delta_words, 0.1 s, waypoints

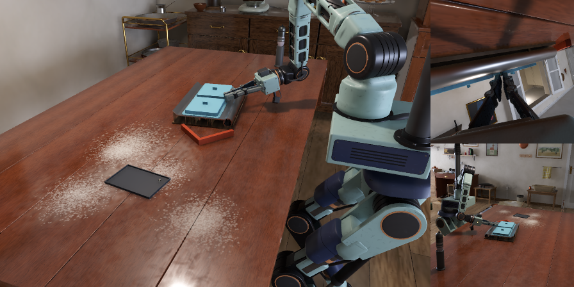R 52 492 1241, -93 28 -23, 24 0 -97, 6. Base. Camera 554, 0 49 87, 100 0 0

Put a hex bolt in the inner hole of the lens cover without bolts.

R up 1 tipaway 0 close 6 B500500500
